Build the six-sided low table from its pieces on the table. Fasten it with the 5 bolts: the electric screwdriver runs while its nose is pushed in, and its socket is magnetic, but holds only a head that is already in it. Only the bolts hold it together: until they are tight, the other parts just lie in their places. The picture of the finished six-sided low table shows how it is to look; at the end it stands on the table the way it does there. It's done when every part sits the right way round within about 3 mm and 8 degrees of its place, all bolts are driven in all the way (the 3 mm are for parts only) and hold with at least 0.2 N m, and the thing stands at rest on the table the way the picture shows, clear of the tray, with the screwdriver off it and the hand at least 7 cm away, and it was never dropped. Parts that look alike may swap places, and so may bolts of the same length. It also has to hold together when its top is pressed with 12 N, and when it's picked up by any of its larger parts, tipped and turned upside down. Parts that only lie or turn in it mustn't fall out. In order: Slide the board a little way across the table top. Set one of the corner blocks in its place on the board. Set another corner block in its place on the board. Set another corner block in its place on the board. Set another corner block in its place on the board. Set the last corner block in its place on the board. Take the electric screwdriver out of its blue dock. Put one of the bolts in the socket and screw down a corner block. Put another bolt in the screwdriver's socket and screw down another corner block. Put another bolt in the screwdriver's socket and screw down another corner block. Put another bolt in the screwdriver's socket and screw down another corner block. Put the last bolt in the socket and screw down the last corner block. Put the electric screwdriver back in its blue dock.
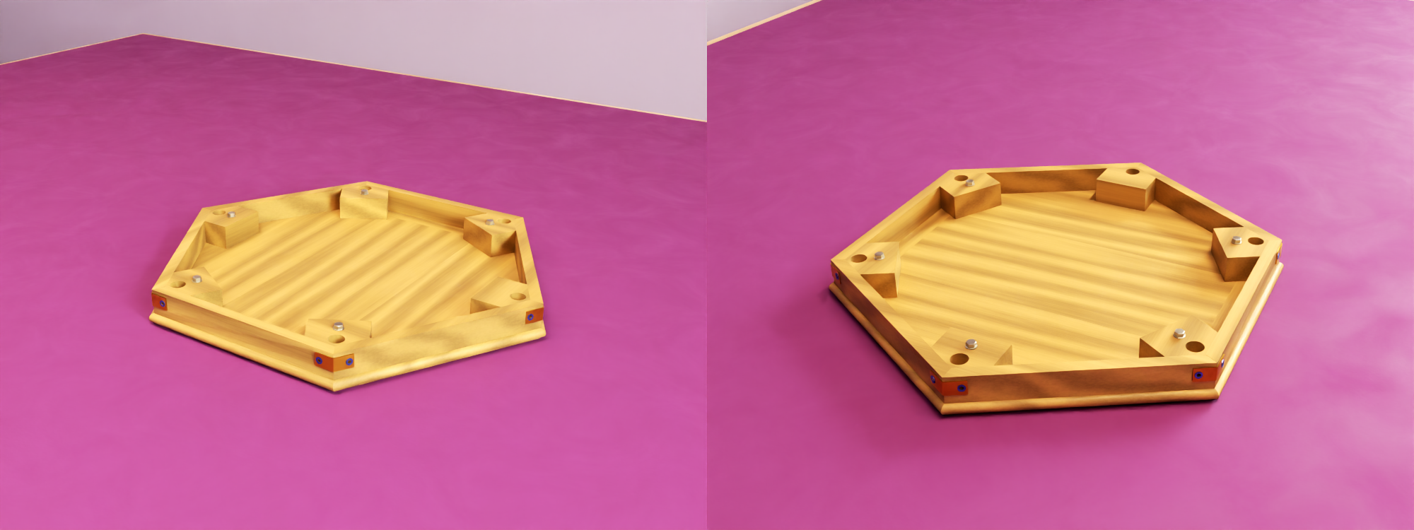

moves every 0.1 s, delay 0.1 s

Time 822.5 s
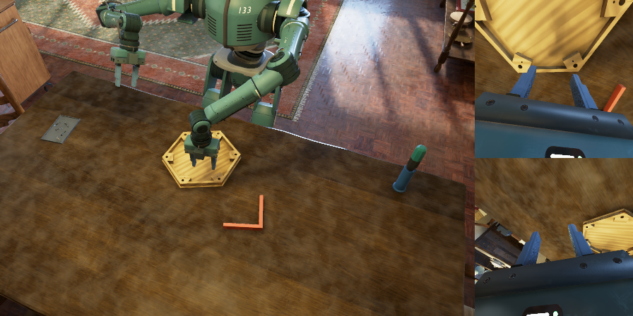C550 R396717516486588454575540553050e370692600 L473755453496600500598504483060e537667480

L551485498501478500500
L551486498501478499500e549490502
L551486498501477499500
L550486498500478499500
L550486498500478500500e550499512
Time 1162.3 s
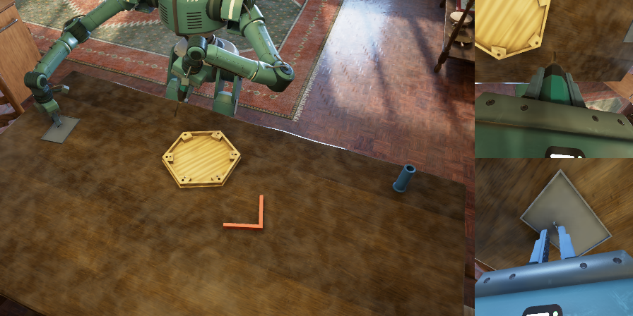C550 R313776529501600495571496430018e333709599 L450719512471595511413469538034e536698509

R499497493500489500500
R499498493500489500500
R499499495500492500500
R499500496500495500500
hold
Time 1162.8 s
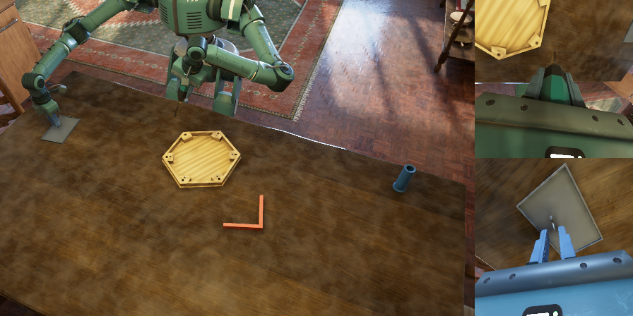C550 R312775526502600495582496442018e333708595 L450719512471595511413469538034e536698509

R500500499500499500500
hold
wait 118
R500500501500500500492
hold
R500501501
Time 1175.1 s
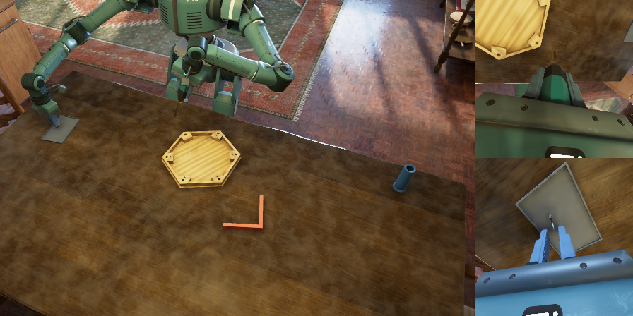C550 R312775526502600496583496444018e334708595 L450719512471595511413469538034e536698509

R501503502
R502504503500501500500
R502504503
R502504503
R503504503
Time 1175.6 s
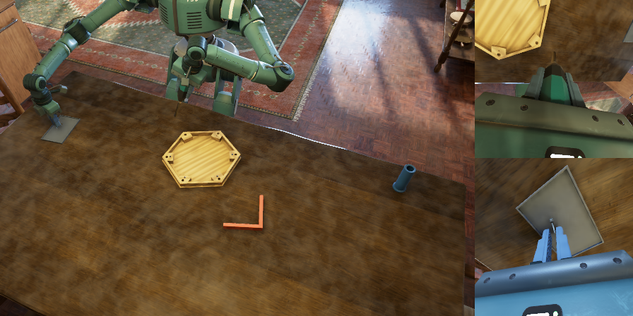C550 R312776527502600496582496443010e334709596 L450719512471595511413469538034e536698509

R503504503500501500500
R502504502
R501505501
R500505501
R500506501
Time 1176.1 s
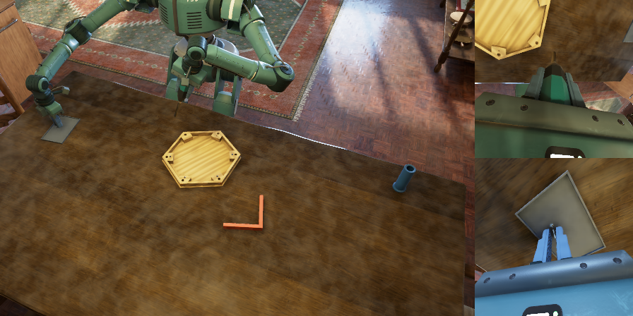C550 R313779528502600495581496442010e334710597 L450719512471595511413469538034e536698509

R500504500
hold
hold
R500501500500500500490
hold
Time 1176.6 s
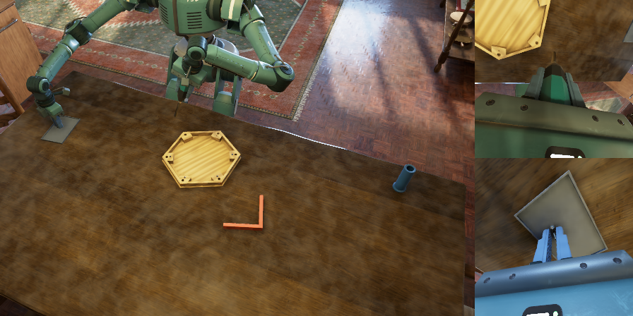C550 R313780528502600496581496442009e334710597 L450719513470595511413469538034e536698509

hold
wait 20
R500500500
R500497500
R501492500
R501486500
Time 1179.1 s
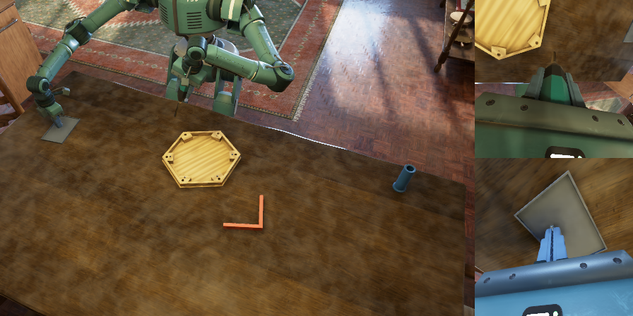C550 R313779528502600496581496442002e334710597 L450719512471595511413469538034e536698509

R506482499500502498500e495492504
R513480498499504496500
R523482498499507494500
R532486498498509491500
R542489497498512488500
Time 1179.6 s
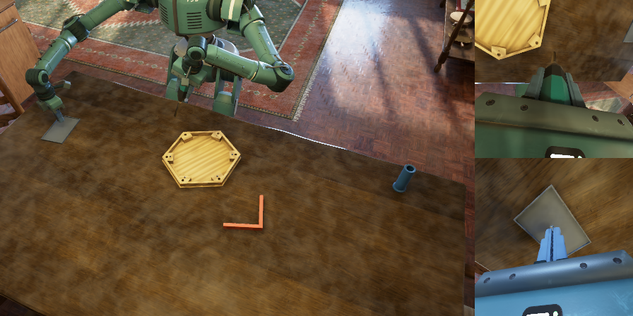C550 R321770527508599494577490436002e332708599 L450719512471595511413469538034e536698509

R548491495498514487500
R553493494499515485500
R554494495500516484500
R554494495500516484500
R554494495501515484500
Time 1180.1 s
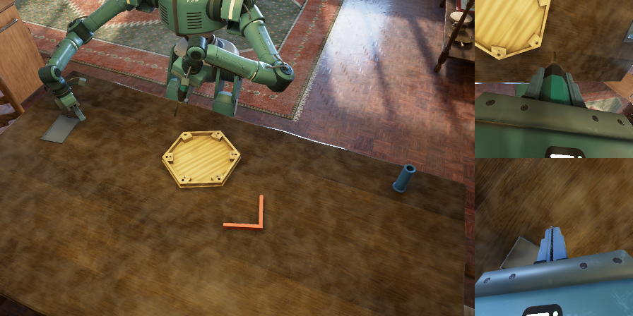C550 R345766524527595488556474421002e334713602 L450719512471595511413469538034e536698509

R554494494502514484500e507512502
R553495494502514484500
R552496494503514484500
R553496494503514483500
R554496494504513483500
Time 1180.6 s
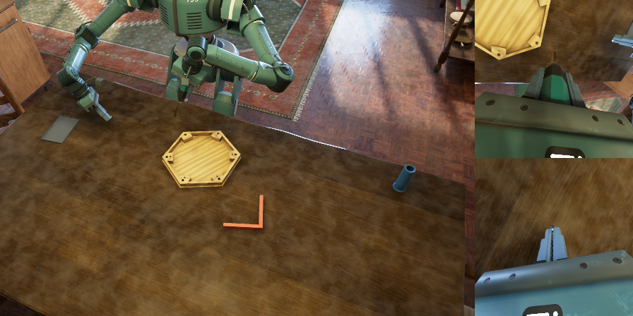C550 R376762520551584480521465409002e338720603 L450719512471595511413469538034e536698509

R553496494505512483500
R552496494506512483500
R553496494506512483500
R553496495506511483500
R552496495507510482500
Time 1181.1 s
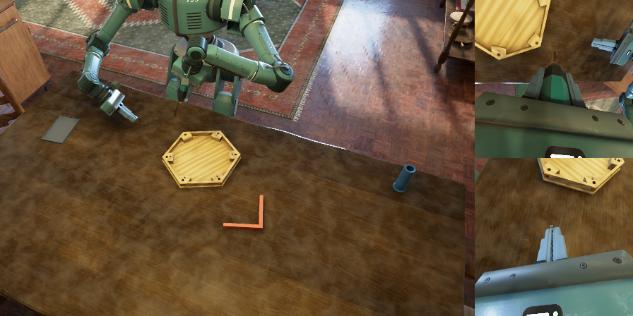C550 R401759517567570475493472404002e347729602 L450719512471595511413469538034e536698509

R551497495507509482500
R551498495507509483500
R547499495507507485500
R542500494506506488500
R534501494504504491500
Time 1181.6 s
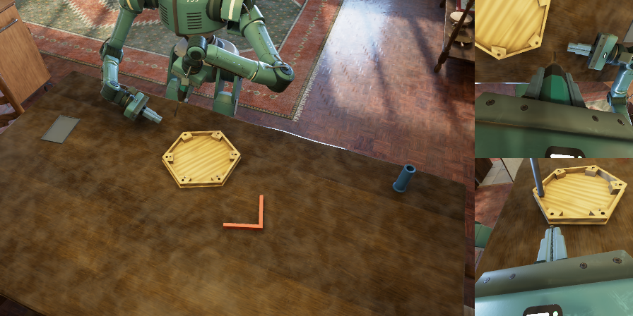C550 R427757514581551471472490405002e360739601 L450719512471595511413469538034e536698509

R525503496503503495500
R516502497501501497500
R510501498
R504501499500500500500
hold
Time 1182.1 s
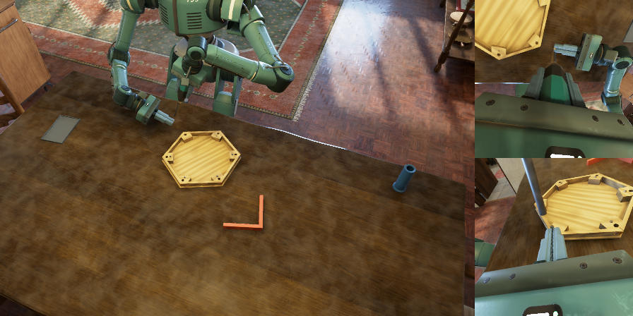C550 R439757511585544470468497405002e368742599 L450719512471595511413469538034e536698509

hold
R500500500
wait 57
R500499501
R501498501
R502496502
R504493503
R504492503
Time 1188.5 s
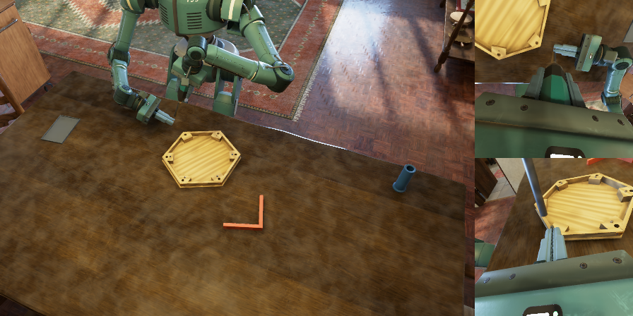C550 R440756512584544470467497406002e368742599 L450719512471595511413469538034e536698509

R503494502
R502495501
R502495501
R502495500
R501496500
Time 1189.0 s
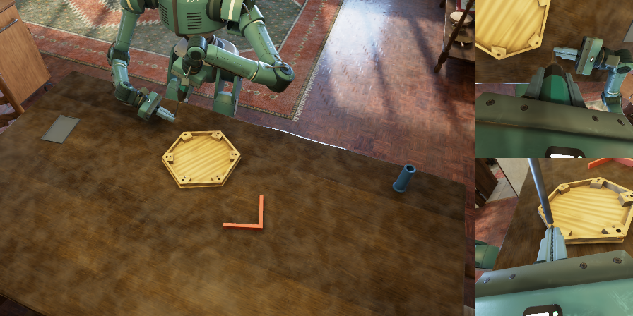C550 R442753513584544470467497406002e367742599 L450719512471595511413469538034e536698509

R501496500
R501496500
R502495499
R502495499
R502494499
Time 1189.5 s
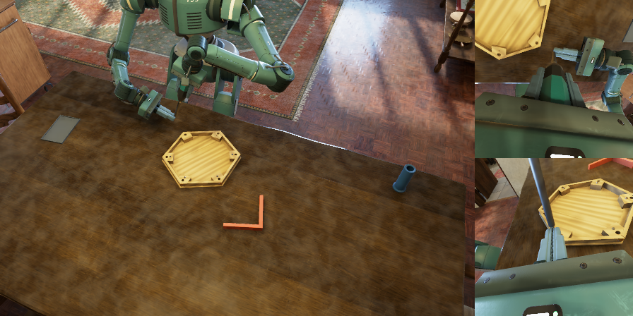C550 R442752513584545470467497406002e367742599 L450718512470595511413469538034e536698509

R502494500
R503494499
R503494499
R502495500
R502494500
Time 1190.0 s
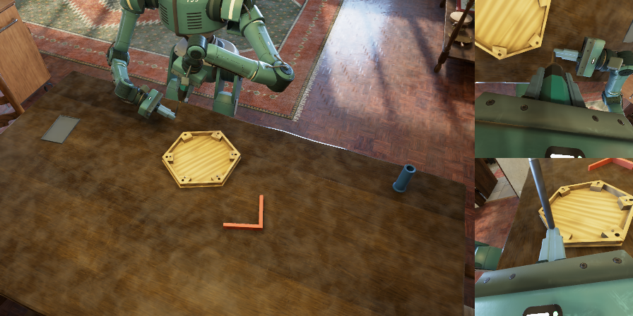C550 R443750512584545470467497406000e367742598 L450718512471595511413469538034e536698509

hold
R502495499
hold
hold
R501497500 L499503501
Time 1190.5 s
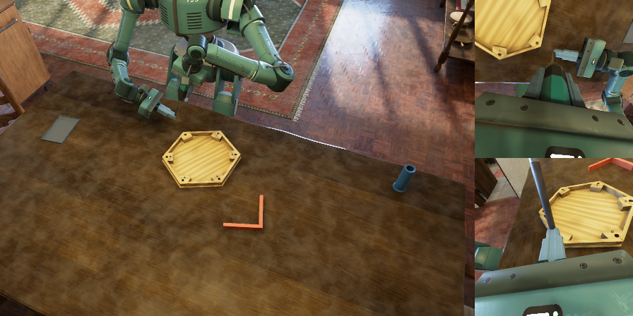C550 R443750512584545470467497406000e367742598 L450718512471595510413469538033e536698508

R501499500 L499502501
R500501500
hold
R500500500
hold
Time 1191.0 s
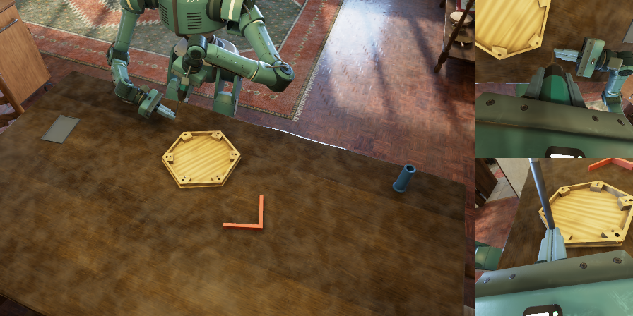C550 R443750512584545470467497406001e367742598 L450718512471595510413469538034e536698509

hold
hold
hold
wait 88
R501499500500500499515
R501500500
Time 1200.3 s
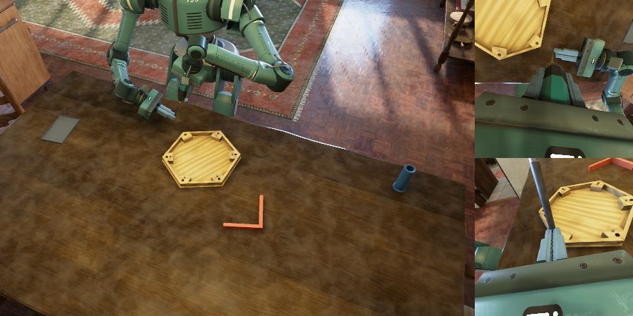C550 R443751512584545470467497405002e367742598 L450718512471595510413469538034e536698509

hold
R500500500500500500500
hold
R499501501
R499501501
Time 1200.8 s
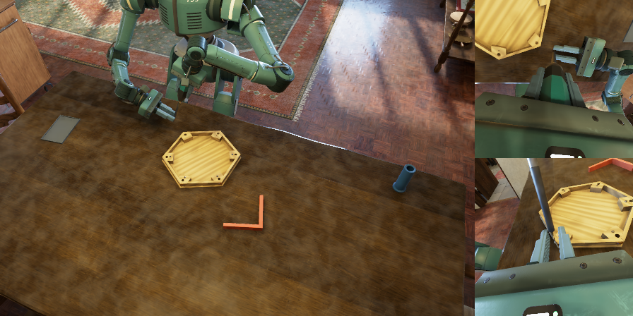C550 R443750512584544470467498406017e368742598 L450719513471595511413469538034e536698509

R496500502
R493499502
R489497504
R487495505 L501499500
R486493505 L503498500500500499500
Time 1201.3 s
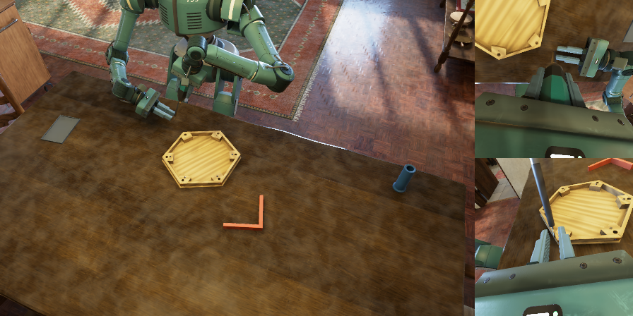C550 R439750514584544470467498406017e366742599 L450719512471595511413469538034e536698509

R488493503 L507498500499500498500
R492496502 L514497499498500496500
R497497500500500501500 L522496498498500493500
R504499495501502502500 L531497498497500490500e515484503
R512500489502503503500 L538501498496500487500e521478505
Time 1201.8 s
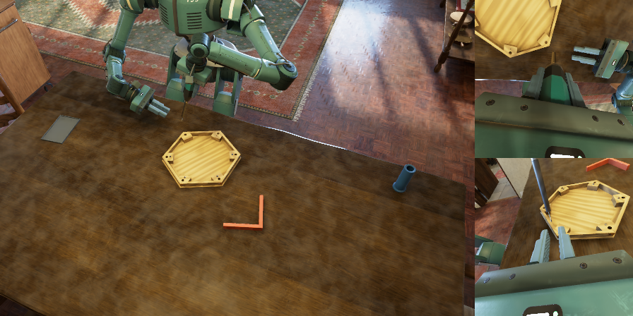C550 R435747515584545470467497406017e363740601 L456718512476597509411475539034e538696509

R520503482502504505500 L541506497496500486500
R526505477503506507500 L540510497496500487500e522484510
R531509473504508509500 L533514497497500489500e520486511
R533511471504508509500 L525515498497500492500
R533516471504508509500 L515514499498500495500
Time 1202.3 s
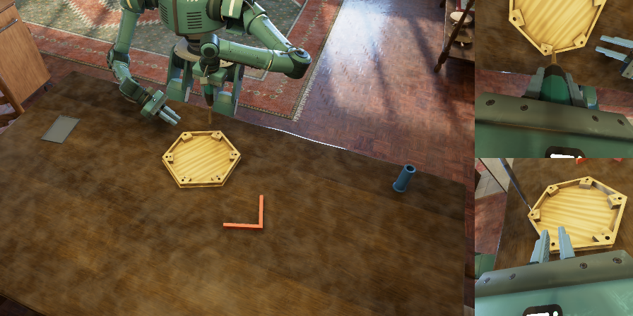C550 R448750503575556464458498409017e370740591 L476723511500600502408499540034e549687514

R532521472504508509483 L509512499499500497500
R528523475503508508500e528499476 L503508499
R524525478502507507500 L501505500
R518527483502505505500
R513526488501504504500
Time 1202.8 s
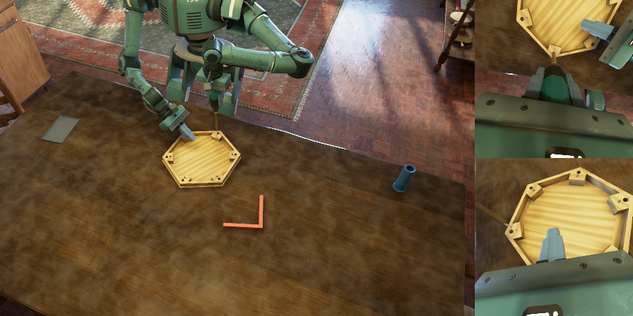C550 R462762489561568459447497415000e385738577 L480728510503600500408503540034e552689516

R507525494
R504520497500501501500
R501515499
R501511500
R500508501
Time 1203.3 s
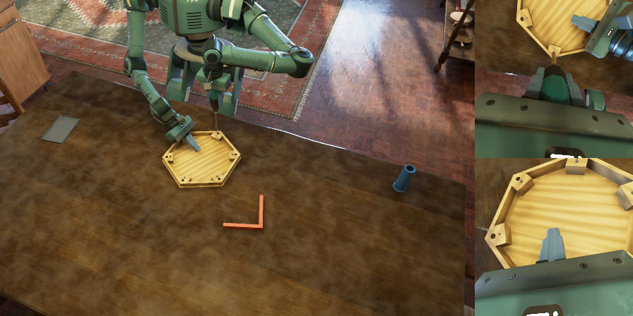C550 R465772487558570458445496417000e391738576 L480728510503600500408503540034e552688516

R500505501
R500504501
hold
hold
hold
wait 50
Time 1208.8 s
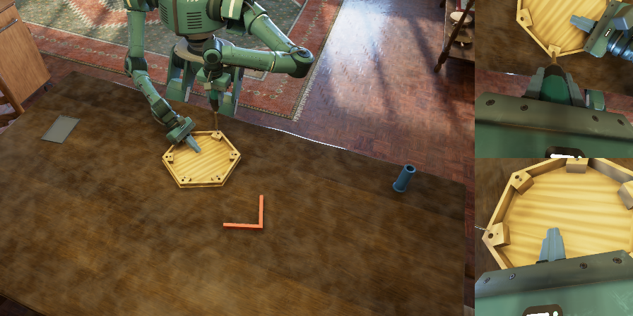C550 R466774487559569458445496417000e392738576 L480728510503600500408503540034e552688516

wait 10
L500500499
L500502499
L499504499
L499505499
L499505499
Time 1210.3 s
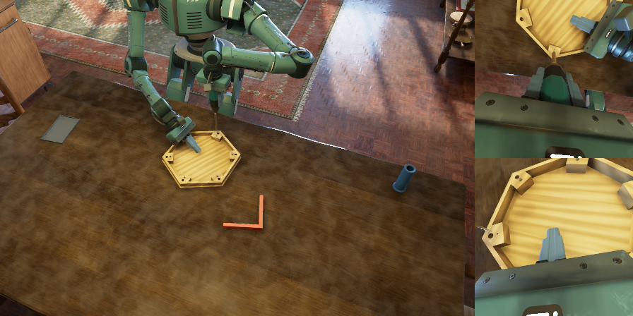C550 R466774487559569458445496417000e392738576 L480730510503600500408503540034e552689516

L499505500
L499504500
L499503500
L500502499
L500502500
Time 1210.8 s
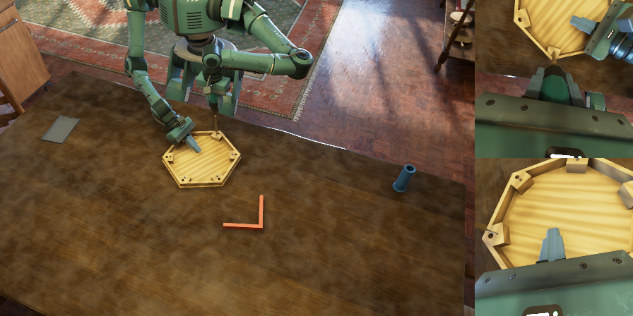C550 R466774487559569458445496417000e392738576 L479732510503600500408503540034e552690516

hold
L500500500
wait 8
L500500500
L500502500
L500504500
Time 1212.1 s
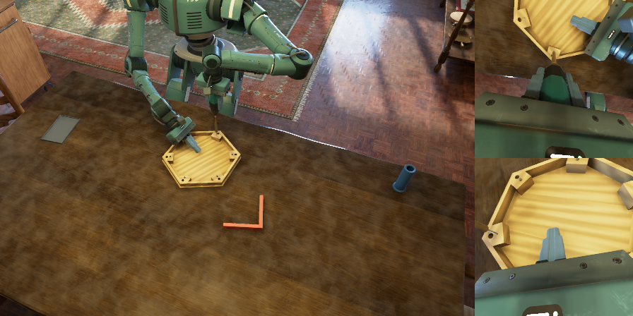C550 R466774487559569458445496417000e392738576 L479733510503600500408503540034e552690516

L500505500
L500505500
L500505500
L500504500
L500504500
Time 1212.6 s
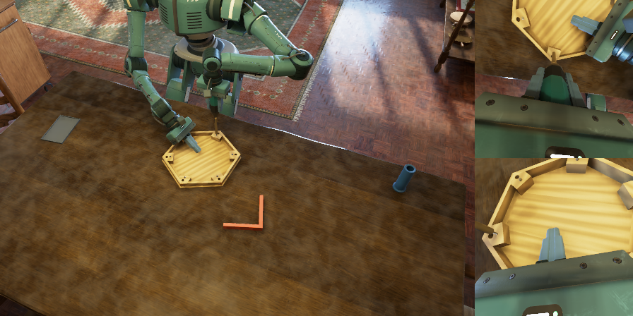C550 R466774487559569458445496417000e392738576 L479736510503600500408503540034e552691517

L500504500
L501505500
L501506500
hold
L500503500
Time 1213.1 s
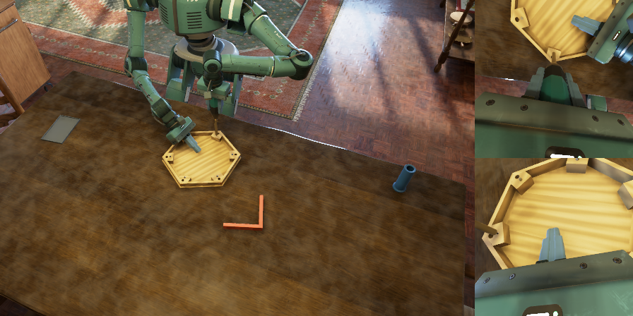C550 R466774487559569458445496417000e392738576 L479738510503600500408503540034e553692517

L500503500
hold
L500504500
hold
L501504500
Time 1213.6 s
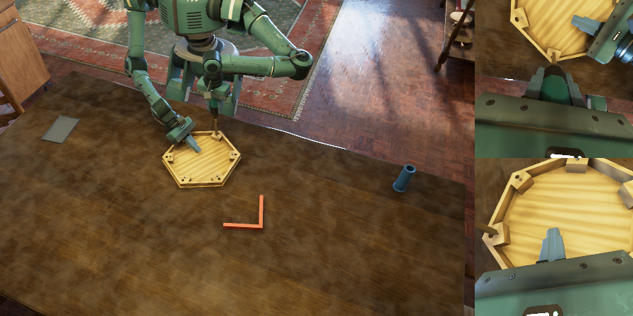C550 R466774487559569458445496417000e392738576 L479738510503600500408503540034e553692517

L501504500
hold
L500504500
hold
hold
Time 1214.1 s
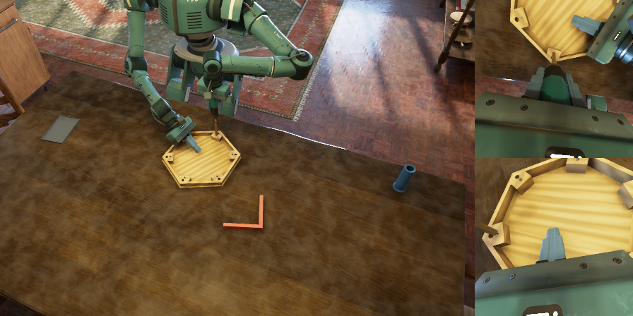C550 R466774487559569458445496417000e392738576 L479738510503600500408503540034e553692517

L501504500
hold
L500504500
L500504500
hold
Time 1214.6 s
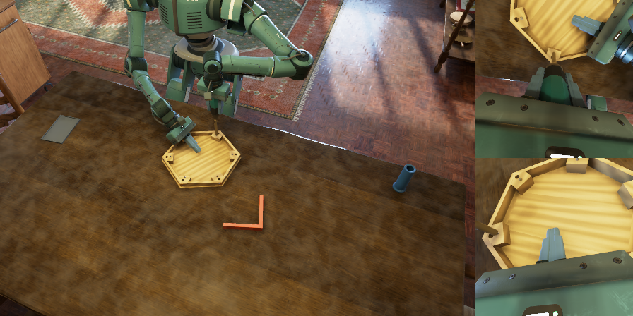C550 R466774487559569458445496417000e392738576 L479738510503600500408503540034e553692517

L501504500
hold
hold
L500505500
hold
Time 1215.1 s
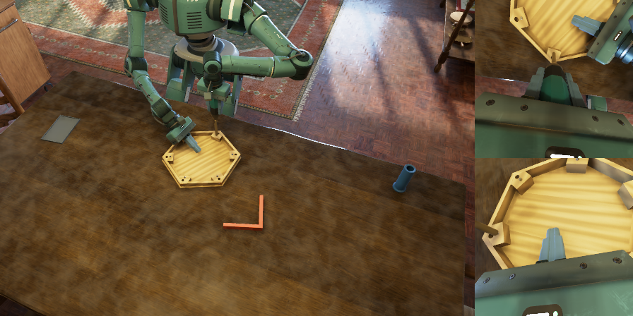C550 R466774487559569458445496417000e392738576 L479738510503600500408503540034e553692517

L500504500
hold
hold
hold
L501504500
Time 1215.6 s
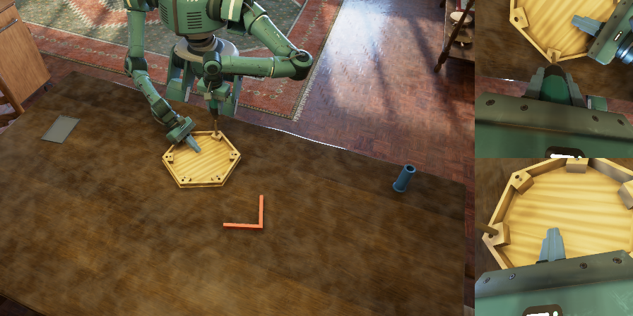C550 R466774487559569458445496417000e392738576 L479739510503600500408503540034e553692517

hold
hold
L500504500
L500505500
hold
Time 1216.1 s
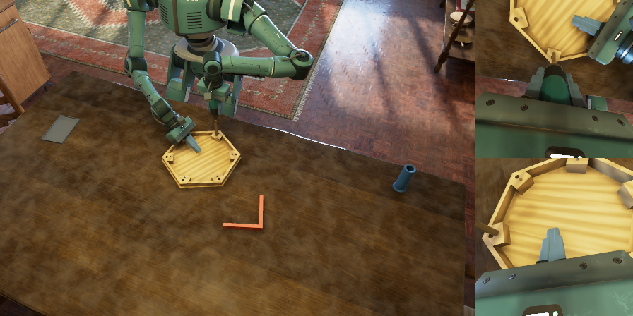C550 R466774487559569458445496417000e392738576 L479739510503600500408503540034e553692517

hold
hold
hold
hold
hold
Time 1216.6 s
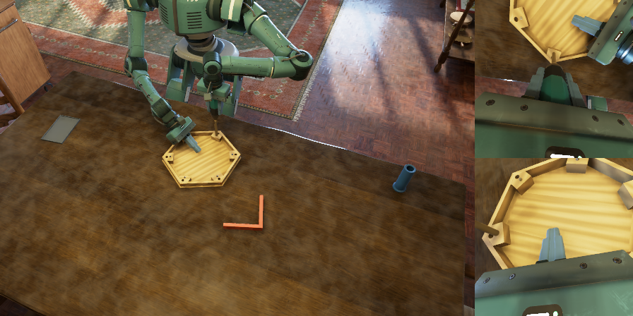C550 R466774487559569458445496417000e392738576 L479739510503600500408503540034e553692517

hold
L501504500
L501505500
hold
L500504500
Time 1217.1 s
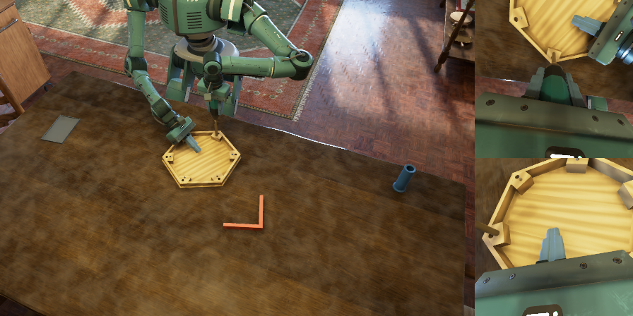C550 R466774487559569458445496417000e392738576 L479739510503600500408503540034e553692518

hold
hold
hold
hold
L501505500
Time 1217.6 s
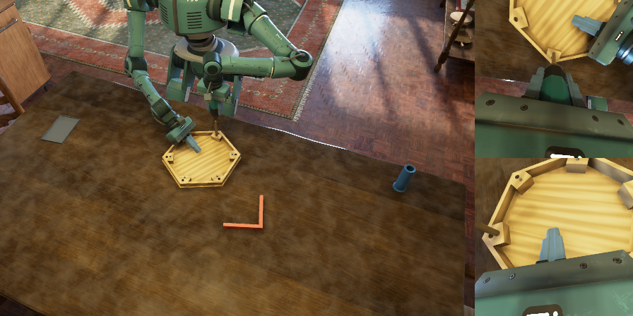C550 R466774487559569458445496417000e392738576 L479739510503600500408503540034e553692517

hold
L500504500
hold
hold
hold
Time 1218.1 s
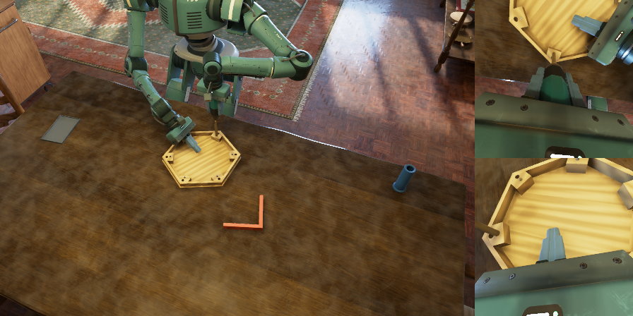C550 R466774487559569458445496417000e392738576 L479740510503600500408503539034e553692517

hold
hold
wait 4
Le494535509
hold
hold
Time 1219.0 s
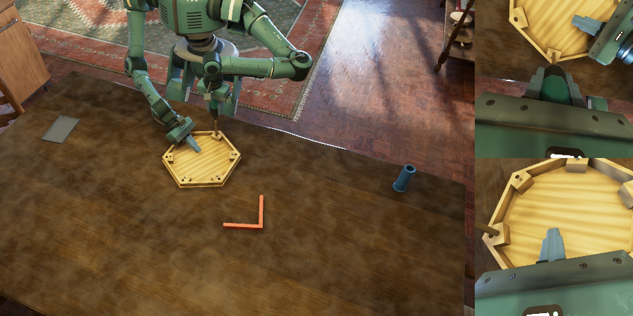C550 R466774487559569458445496417000e392738576 L479739510503600500408503540034e552697518

hold
hold
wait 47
L501503500
L501501500
R499505500 L500499500
